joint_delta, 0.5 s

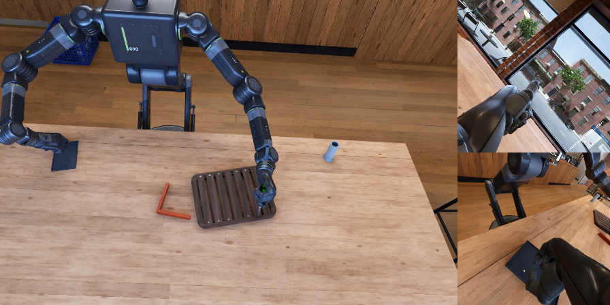R joints 57 53 -63 73 101 -97 -95, 404 -351 796, -16 -16 -98, -43 90 -8, 3, tips 18 33 106, 18 60 108, 6 43 74, -10 40 66, -21 39 59. L joints 49 43 -41 42 11 28 133, 704 443 970, 69 -72 6, -71 -69 -13, 0, tips 65 -95 79, 22 -33 65, 5 -30 63, -11 -27 57, -27 -39 72. Torso joints 282. Base. Camera 1212 331 1881, -61 3 -79, -2 100 6

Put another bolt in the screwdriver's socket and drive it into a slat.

R501500500501500500501501t500500500i500499500m500500500r500500499l500500500 L497491503481502514497500t499499500i500497496m500496494r500497497l500500498 B500500500
